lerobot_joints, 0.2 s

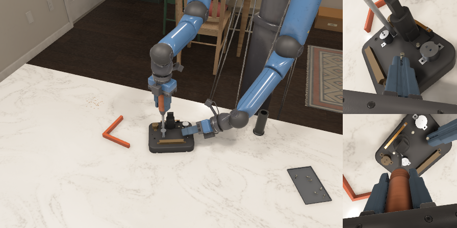R joints -24 24 71 0 -94 9, 537 -11 930, 1 0 -100, -26 97 0, 32. L joints 2 1 58 78 -46 31, 487 68 810, 52 -69 -50, -79 -18 -58, 2. Torso joints 816. Base. Camera 1082 658 1674, -49 -55 -68, -75 66 0
{"right_j1.pos": -24.1, "right_j2.pos": 24.0, "right_j3.pos": 70.6, "right_j4.pos": -0.1, "right_j5.pos": -94.3, "right_j6.pos": 9.3, "right_grip.pos": 34, "left_j1.pos": 1.5, "left_j2.pos": 0.5, "left_j3.pos": 57.9, "left_j4.pos": 77.5, "left_j5.pos": -46.4, "left_j6.pos": 31.0, "left_grip.pos": 2, "t1.pos": 816.3, "forward.pos": 0.0, "left.pos": 0.0, "turn_left.pos": 0.0}

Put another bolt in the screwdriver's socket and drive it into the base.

{"right_j1.pos": -24.1, "right_j2.pos": 23.7, "right_j3.pos": 71.6, "right_j4.pos": 0.2, "right_j5.pos": -94.9, "right_j6.pos": 9.3, "right_grip.pos": 0, "left_j1.pos": 1.4, "left_j2.pos": 0.7, "left_j3.pos": 57.4, "left_j4.pos": 77.2, "left_j5.pos": -46.0, "left_j6.pos": 31.2, "left_grip.pos": 0, "t1.pos": 815.8, "forward.pos": -0.1, "left.pos": 0.0, "turn_left.pos": 0.0}
